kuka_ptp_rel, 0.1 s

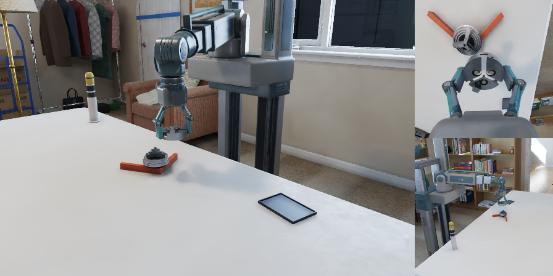R joints -28 83 48 48 0 -83 131, 536 259 120, 0 1 -100, -97 23 0, 75. Torso joints 688. Base. Camera 1104 983 405, -66 -68 -31, -72 69 0

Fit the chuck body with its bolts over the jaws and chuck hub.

PTP_REL {A1 1.58, A2 -0.73, A3 -2.7, A4 -2.7, A5 -0.44, A6 0.92, A7 1.87}
GRIP(63.8)
